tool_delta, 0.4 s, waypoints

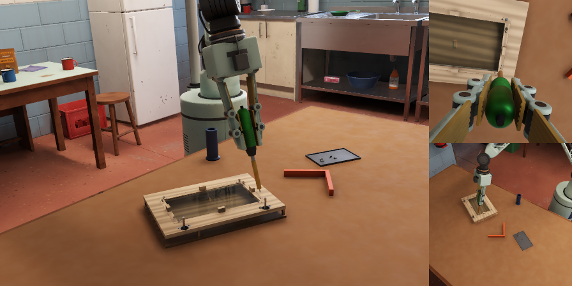R 65 383 1054, 16 97 -19, 92 -8 37, 31. Base. Camera 574, -2 35 94, 100 5 0

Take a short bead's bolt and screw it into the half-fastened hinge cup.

R429510507507524500489 B500500500
